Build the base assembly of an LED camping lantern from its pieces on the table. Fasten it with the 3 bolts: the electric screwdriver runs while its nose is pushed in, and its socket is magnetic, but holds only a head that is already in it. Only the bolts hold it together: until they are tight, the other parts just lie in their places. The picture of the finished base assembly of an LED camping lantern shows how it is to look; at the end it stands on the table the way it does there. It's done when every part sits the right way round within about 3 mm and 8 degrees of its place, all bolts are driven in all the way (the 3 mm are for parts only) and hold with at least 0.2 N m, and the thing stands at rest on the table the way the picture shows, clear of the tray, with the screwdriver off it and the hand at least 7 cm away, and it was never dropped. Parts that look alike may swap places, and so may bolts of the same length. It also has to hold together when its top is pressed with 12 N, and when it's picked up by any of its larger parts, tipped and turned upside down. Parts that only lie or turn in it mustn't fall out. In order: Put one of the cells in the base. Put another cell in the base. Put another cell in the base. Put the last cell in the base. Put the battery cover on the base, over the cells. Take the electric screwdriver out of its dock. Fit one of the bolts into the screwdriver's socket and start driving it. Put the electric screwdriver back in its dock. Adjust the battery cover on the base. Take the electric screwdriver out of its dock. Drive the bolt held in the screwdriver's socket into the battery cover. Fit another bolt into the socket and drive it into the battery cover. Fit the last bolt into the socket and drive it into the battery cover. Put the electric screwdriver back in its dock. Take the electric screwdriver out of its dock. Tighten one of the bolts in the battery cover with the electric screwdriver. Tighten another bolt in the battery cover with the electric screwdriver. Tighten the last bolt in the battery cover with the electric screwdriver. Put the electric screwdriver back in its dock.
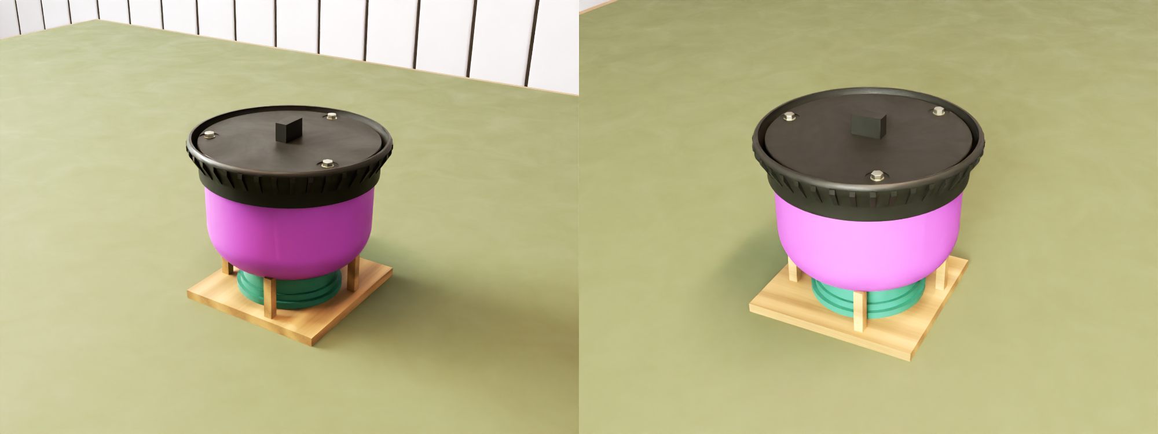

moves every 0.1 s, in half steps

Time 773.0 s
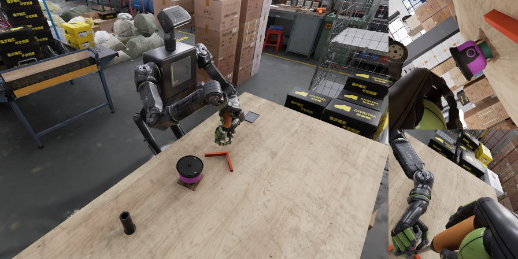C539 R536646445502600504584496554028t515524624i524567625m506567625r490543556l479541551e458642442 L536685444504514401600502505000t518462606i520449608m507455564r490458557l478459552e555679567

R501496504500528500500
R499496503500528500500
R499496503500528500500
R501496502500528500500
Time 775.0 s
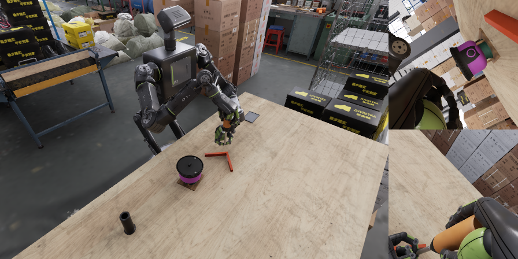C539 R536646444504600502589498454028t515524624i524567625m506567625r490543556l479541551e453644441 L536685444504514401600502505000t518461606i520449607m507455564r490458557l478459552e555679567

R499496503500526500500
R500496504498522501500
R500496504498512501500
hold
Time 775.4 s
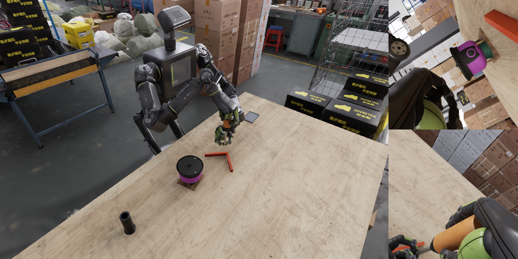C539 R536646444504600502582498443028t515524624i524567625m506567625r490543556l479541551e455644441 L536685444504514401600502505000t518461606i520449607m507455564r490458557l478459552e555679567

hold
R499496503500500500500
Re527534520
R499494503
R500494504e505502502
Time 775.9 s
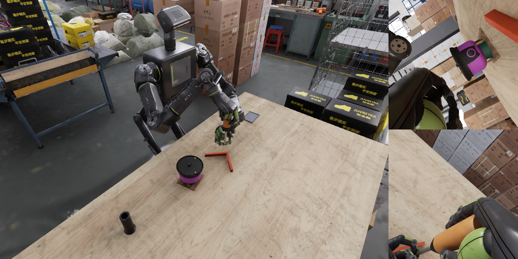C539 R536646444504600502582498443028t515524624i524567625m506567625r490543556l479541551e458648444 L536685444504514401600502505000t518461606i520449607m507455564r490458557l478459552e555678567

R499490503
Re495484493
R500492504
R499490503
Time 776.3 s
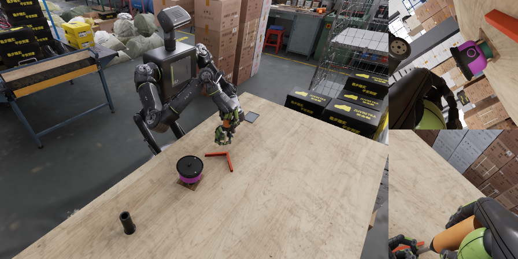C539 R536645444503600502582498443028t515524624i524567625m506567625r490543556l479541551e457645442 L536685444504514401600502505000t518461606i520449607m507455564r490458557l478459552e555679567

hold
R499490503
R499488503e499488496
R498486505
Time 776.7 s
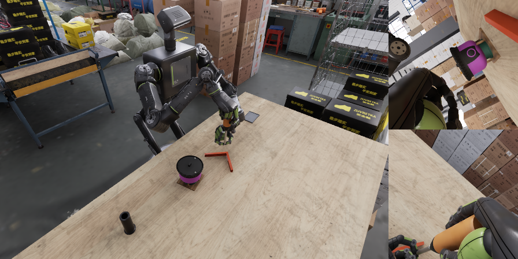C539 R536645444503600502582498443028t515524624i524567625m506567625r490543556l479541551e457644442 L536685444504514401600502505000t518461606i520449608m507455564r490458557l478459552e555679567

R498486505m500491497e495482493
R498488505 Li500503498
R499488503e496484495
hold
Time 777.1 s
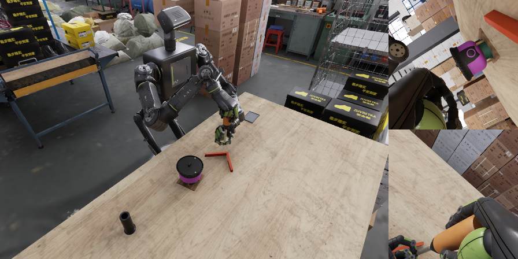C539 R536643445503600502582498443028t515524624i524567625m506567625r490543556l479541551e456641441 L536685444504514401600502505000t518461605i520449607m507455564r490458557l478459552e555679567

R499494503i498488497
hold
Rm500490497
hold
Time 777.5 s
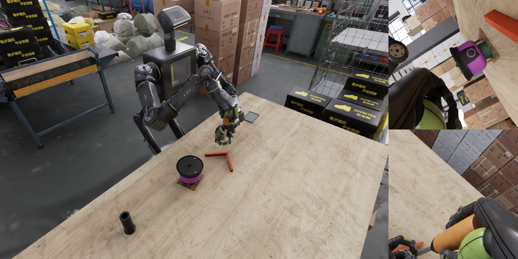C539 R536642445503600502582498443028t515524624i524567626m506567625r490543556l479541551e455641441 L536685444504514401600502505000t518461605i519449607m507455564r490458557l478459552e555679567

hold
hold
hold
hold
hold
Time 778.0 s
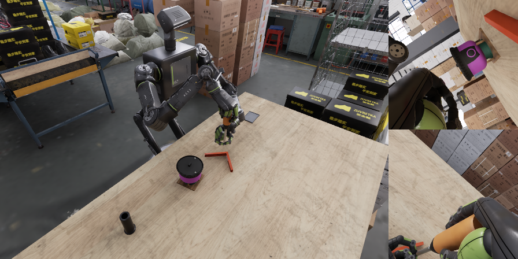C539 R536642445503600502582498443028t515524624i524567626m506567626r490543556l479541551e455641441 L536685444504514401600502505000t518461605i519449607m507455564r490458557l478459552e555679567

hold
hold
R489492498500496500500
R472486489500490500500
R450486476498480501500 L499498503
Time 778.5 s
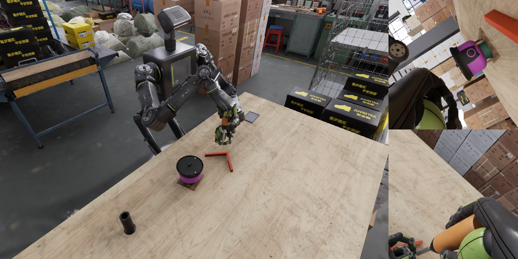C539 R533642443503600502584498445028t515524624i524567626m506567626r490543556l479541551e453641440 L536685444504514401600502505000t518461605i519449607m507455564r490458557l478459552e555679567

R427490465498472501500m500490496
R412494460500468500500
R408498460500466500500
R411500461498466501500
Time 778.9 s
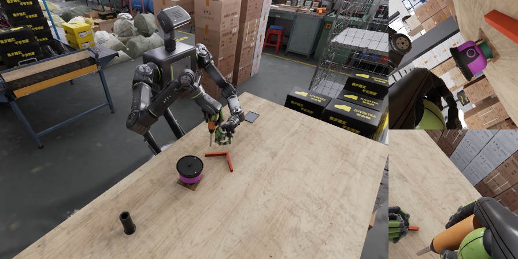C539 R516641435503600502594498466028t515524624i524567626m506567626r490543556l479541551e434643437 L536685444504514401600502505000t518461605i519449607m507455564r490458557l478459552e555679567

R412502458498466501500
R416504459500466500500
R417502461500464500500
R419504460498466501500
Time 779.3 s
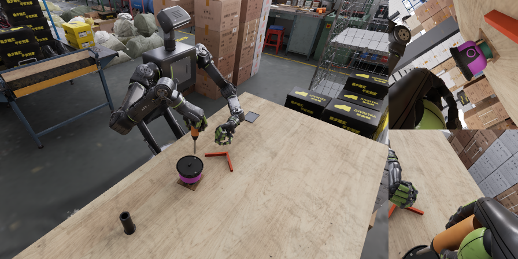C539 R499643427503600502599497488028t515524624i524567626m506567626r490543556l479541551e416643439 L536685444504514401600502505000t518461605i519449607m507455564r490458557l478459552e555679567

R421510461498468501500
R437512468498474501500
R455508476498480501500
R474502486500488500500
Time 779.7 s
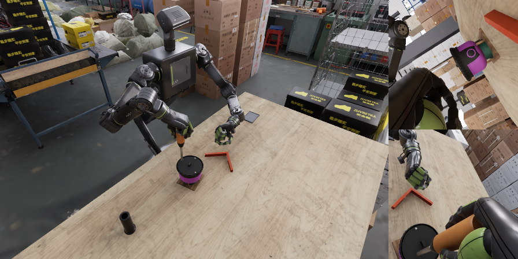C539 R483646418503600501599497512028t515524624i524567626m506567626r490543556l479541551e407642441 L536685444504514401600502505000t518461605i519449607m507455564r490458557l478459552e555679567

hold
hold
hold
R500496504
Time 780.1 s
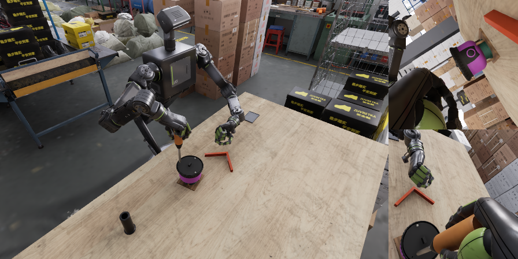C539 R482646417503600502599497514028t515524624i524567626m506567626r490543556l479541551e406642441 L536685444504514401600502505000t518461605i519449607m507455564r490458557l478459552e555679567

hold
hold
hold
hold
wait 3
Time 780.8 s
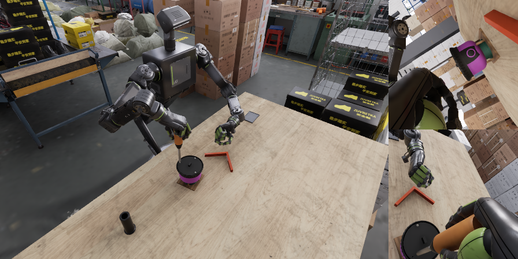C539 R482646417503600502599497513028t515524624i524567626m506567626r490543556l479541551e406642441 L536685444504514401600502505000t518461605i519449607m507455564r490458557l478459552e555679567

R499498503
R495504504
R491510505
R491512505
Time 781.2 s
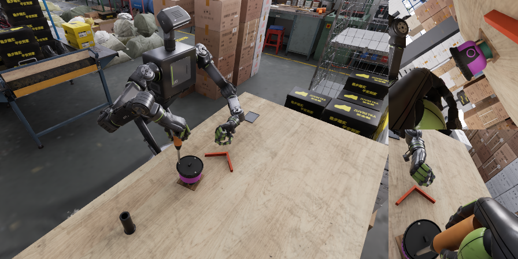C539 R481648417503600502599497513028t515524624i524567626m506567626r490543556l479541551e404643442 L536685444504514401600502505000t518461605i519449607m507455564r490458557l478459552e555679567

R493510505
R497508503
R499504503
R500500504
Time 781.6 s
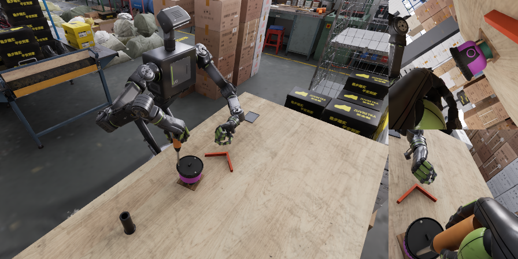C539 R480651417503600502599497513028t515524624i524567626m506567626r490543556l479541551e402643443 L536685444504514401600502505000t518461605i519449607m507455564r490458557l478459552e555679567

R500496504
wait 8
Ri498488496
hold
R500498504t501521494
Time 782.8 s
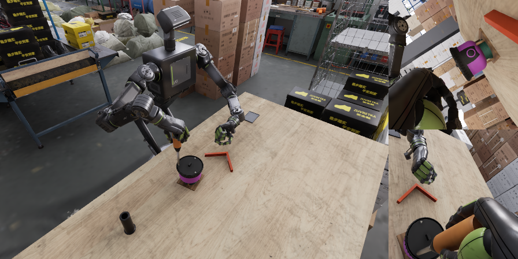C539 R480651417503600502599497513028t515524624i524567625m506567625r490543556l479541551e402643443 L536685444504514401600502505000t518461605i519449607m507455564r490458557l478459552e555679567

hold
R501500504
R501500504t502521494
R501500504
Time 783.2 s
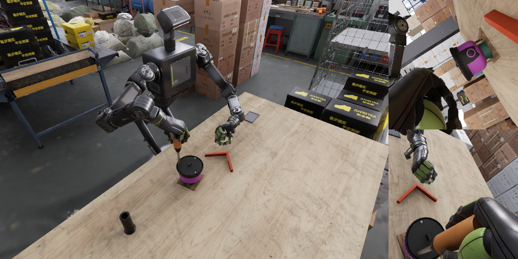C539 R480652417503600502599497513028t514524624i523567625m506567625r490543556l479541551e402644443 L536685444504514401600502505000t518461605i519449607m507455564r490458557l478459552e555679567

R499494503
hold
hold
R500496504
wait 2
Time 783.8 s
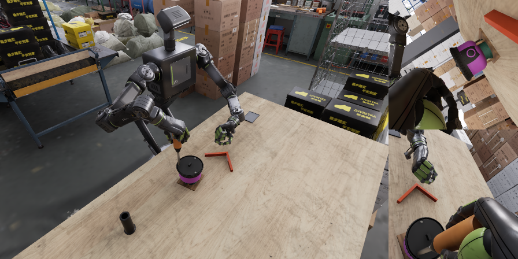C539 R480652417503600502599497513028t514524624i523567625m506567625r490543556l479541551e402644443 L536685444504514401600502505000t518461605i519449607m507455564r490458557l478459552e555679567

Ri498489497
hold
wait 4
Rt503521494
hold
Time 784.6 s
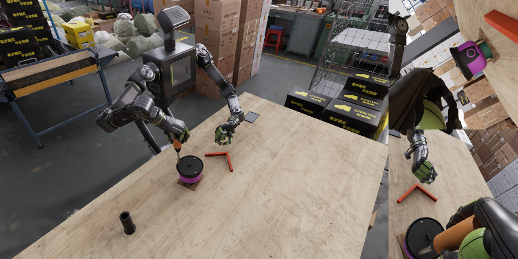C539 R480652417503600502599497513028t514524624i523567625m506567625r490543556l479541551e402644443 L536685444504514401600502505000t518461605i519449607m507455564r490458557l478459552e555679567

R500496504
Rt502521494
R497496503
hold
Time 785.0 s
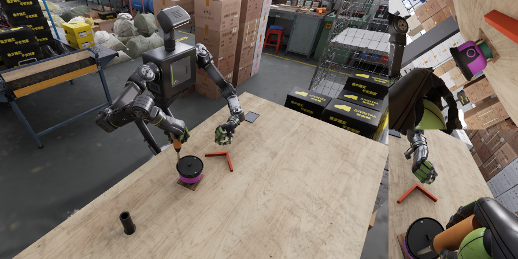C539 R480652417503600502599497513028t515524624i523567625m506567625r490543556l479541551e401644443 L536685444504514401600502505000t518461605i519449607m507455564r490458557l478459552e555679567

R501496502
hold
hold
R501496504
Rt501521494
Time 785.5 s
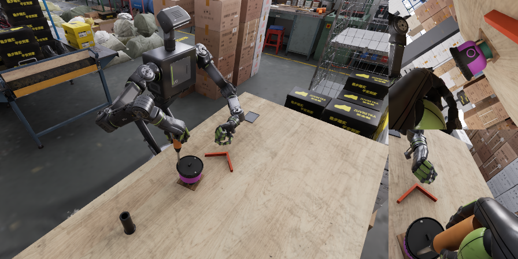C539 R480652417503600502599497513028t515524624i523567625m506567625r490543556l479541551e402644443 L536685444504514401600502505000t518461605i519449607m507455564r490458557l478459552e555679567

R500496506
hold
R498496505
hold
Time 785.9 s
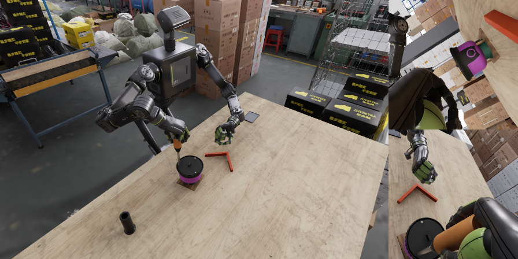C539 R480652418503600502599497513028t514524624i523567625m506567625r490543556l479541551e401644443 L536685444504514401600502505000t518461605i519449607m507455564r490458557l478459552e555679567

R497496503
R496496501
R498496501
R502496499
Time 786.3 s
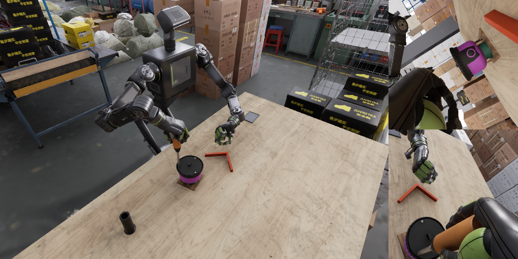C539 R480652417503600502599497513028t514524624i523567625m506567625r490543556l479541551e401644444 L536685444504514401600502505000t518461605i519449607m507455564r490458557l478459552e555679567

hold
R503494503i499489497
hold
R502494506
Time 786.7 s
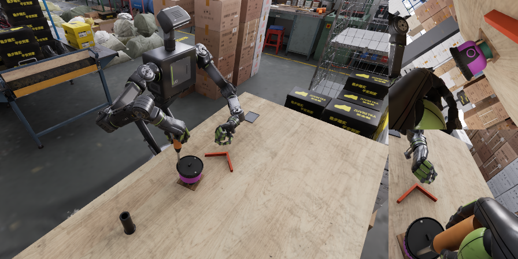C539 R480652417503600502599497513028t514524624i524567625m506567625r490543556l479541551e402644443 L536685444504514401600502505000t518461605i519449607m507455564r490458557l478459552e555679567

R500496506
R498496505
R497496503
hold
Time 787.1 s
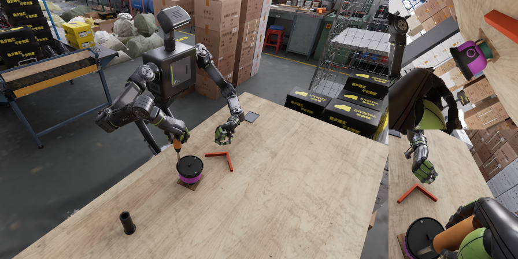C539 R480652417503600502599497513028t514524624i524567625m506567625r490543556l479541551e401644443 L536685444504514401600502505000t518461605i519449607m507455564r490458557l478459552e555679567

Rt502521494
R500496504
R500498504
hold
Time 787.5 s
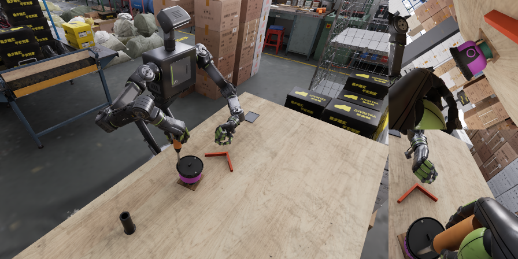C539 R480653418503600502599497513028t514524624i524567625m506567625r490543556l479541551e401644443 L536685444504514401600502505000t518461605i519449607m507455564r490458557l478459552e555679567

hold
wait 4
Re515516499
R499496503
R501500502
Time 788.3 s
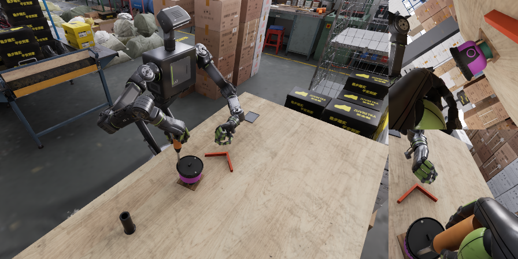C539 R480653418503600502599497513028t514524624i524567625m506567625r490543556l479541551e403646443 L536685444504514401600502505000t518461605i519449607m507455564r490458557l478459552e555679567

hold
R500498504
R500500504
R499494503
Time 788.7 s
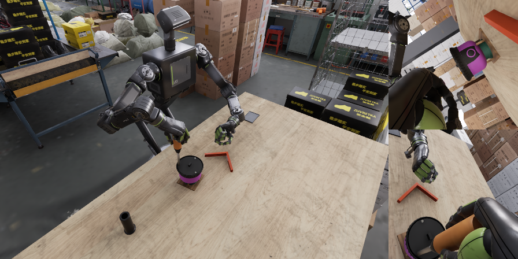C539 R480653418503600502599497513028t514524624i524567625m506567625r490543556l479541551e403646444 L536685444504514401600502505000t518461605i519449607m507455564r490458557l478459552e555679567

R501494502
hold
hold
hold
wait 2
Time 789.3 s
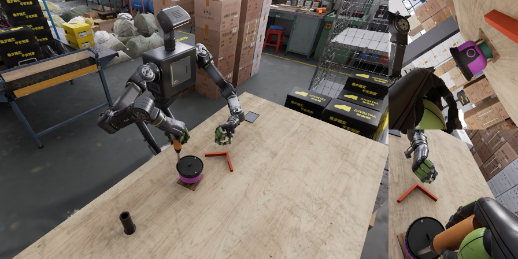C539 R480653417503600502599497513028t514524624i524567625m506567625r490543556l479541551e403646443 L536685444504514401600502505000t518461605i519449607m507455564r490458557l478459552e555679567

hold
hold
Rt503521494
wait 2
Rt502521494
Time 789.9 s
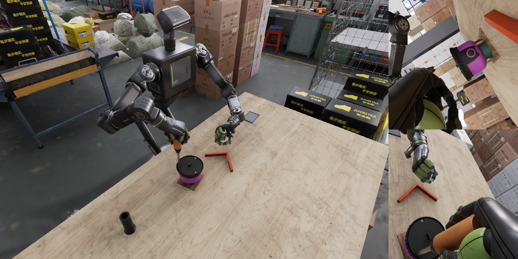C539 R480653417503600502599497513028t515524624i524567625m506567625r490543556l479541551e403646443 L536685444504514401600502505000t518461605i519449607m507455564r490458557l478459552e555679567

hold
hold
hold
hold
hold
Rt501521494
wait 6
R500496504
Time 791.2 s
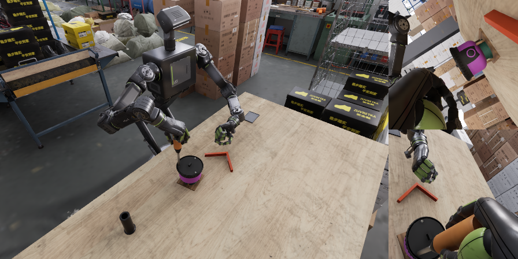C539 R480653417503600502599497513028t515524624i524567625m506567625r490543556l479541551e403646444 L536685444504514401600502505000t518461605i519449607m507455564r490458557l478459552e555679567

R500500504
R498504505
R498506505
R497508503t502521494
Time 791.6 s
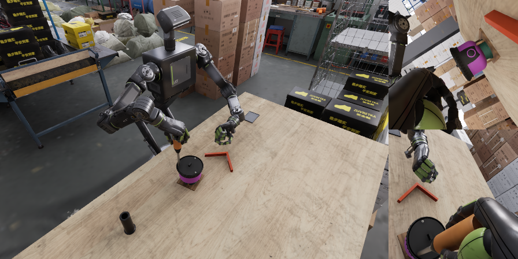C539 R480654418503600501599497513028t514524624i524567625m506567625r490543556l479541551e402646444 L536685445504514401600502505000t518461605i519449607m507455564r490458557l478459552e555679567

R499508503
R501508502
hold
hold
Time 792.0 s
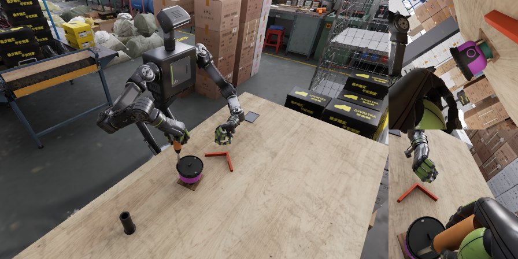C539 R480654418503600501599496513028t514524624i524567625m506567625r490543556l479541551e402646444 L536685444504514401600502505000t518461605i519449607m507455564r490458557l478459552e555679567

hold
hold
hold
R499506503
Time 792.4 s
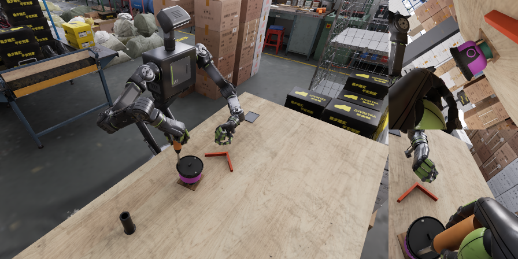C539 R480654418503600501599496513028t514524624i524567625m506567625r490543556l479541551e402646444 L536685444504514401600502505000t518461605i519449607m507455564r490458557l478459552e555679567

hold
hold
hold
R501504504
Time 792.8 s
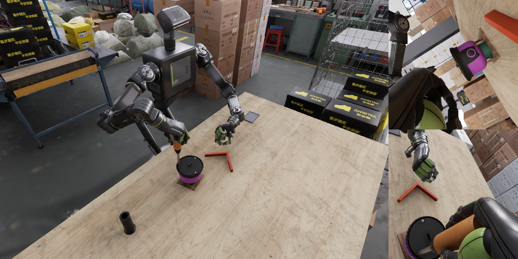C539 R480654418503600501599496513028t514524624i524567625m506567625r490543556l479541551e402647444 L536685444504514401600502505000t518461605i519449607m507455564r490458557l478459552e555679567

R500500504
R500496504
R500496504t503521494
R500498504
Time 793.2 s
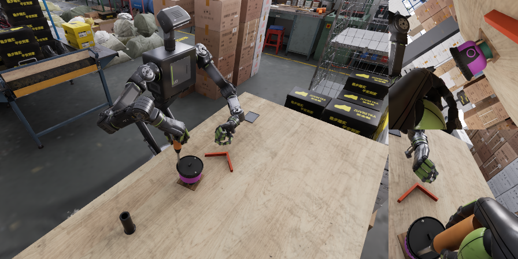C539 R480654418503600502599497513028t515524624i524567625m506567625r490543556l479541551e402646444 L536685444504514401600502505000t518461605i519449607m507455564r490458557l478459552e555679567

hold
hold
Rt502521494
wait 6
Ri498488496
hold
hold
Ri498489497
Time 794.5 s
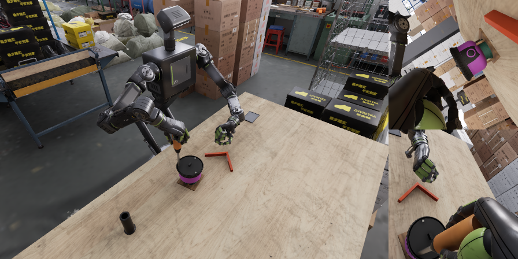C539 R480654418503600502599497513028t515524624i524567625m506567625r490543556l479541551e402646444 L536685444504514401600502505000t518461605i519449607m507455564r490458557l478459552e555679567

R500496506496500501500
R504496516491500504500
R505498526484500504500t501521494
R504502535478500504500
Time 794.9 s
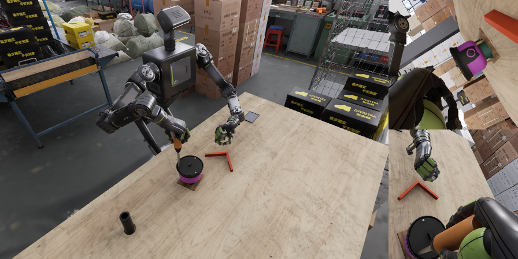C539 R481654420501600495599500514028t515524624i523567625m506567625r490543556l479541551e401646444 L536685444504514401600502505000t518461605i519449607m507455564r490458557l478459552e555679567

R507504540474500505500
R507506542472500506500
R509508541472500506500
R509512541472500506500
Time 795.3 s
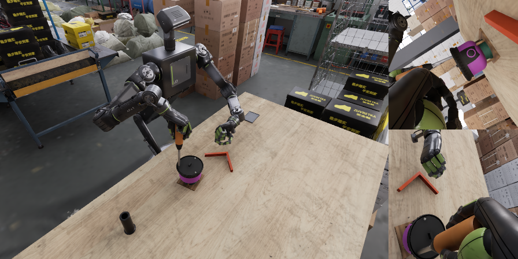C539 R482655428497597475599507513028t514524624i523567625m506567625r490543556l479541551e398644445 L536685444504514401600502505000t518461605i519449607m507455564r490458557l478459552e555679567

R507514540474500505500
R505514537476500505500
R504510526482500504500
R502502512
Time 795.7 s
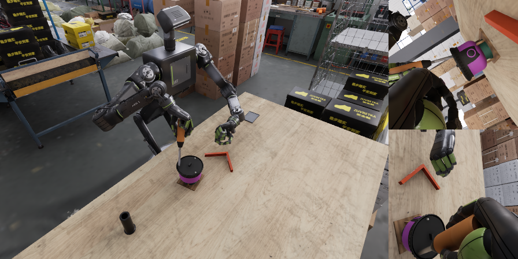C539 R483657434493591459599512511028t515524624i523567625m506567625r490543556l479541551e397644445 L536685445504514401600502505000t518461605i519449607m507455564r490458557l478459552e555679567

R500492500498500501500
R499480498
R504470494504500500500
R511464485514500497500
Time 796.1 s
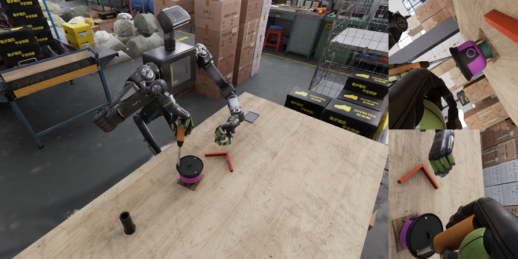C539 R483655433493591459599513511028t515524624i523567625m506567625r490543556l479541551e400644444 L536685444504514401600502505000t518461605i519449607m507455564r490458557l478459552e555679567

R520460473522500496500
R522460462530500495500
R524460457536500493500
R525460452536500493500
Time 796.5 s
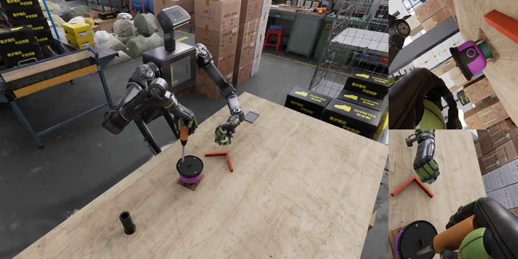C539 R488647426497598480599506513028t515524624i523567625m506567625r490543556l479541551e410645441 L536685444504514401600502505000t518461605i519449607m507455564r490458557l478459552e555679567

R524466455534500494500
R522478462530500495500
R516488475520500497500
R507492489508500499500
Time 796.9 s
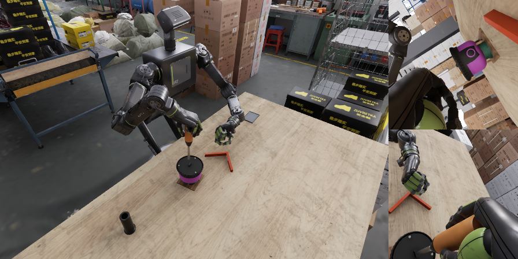C539 R493643418500600503599499514028t515524624i523567625m506567625r490543556l479541551e421644438 L536686444504514401600502505000t518461605i519449607m507455564r490458557l478459552e555679567

hold
hold
hold
hold
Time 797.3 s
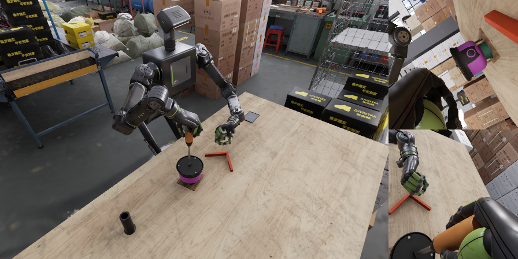C539 R493643417500600503599499514028t515524624i523567625m506567625r490543556l479541551e421643438 L536685444504514401600502505000t518461605i519449607m507455564r490458557l478459552e555679567

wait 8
Ri499489497
hold
hold
hold
hold
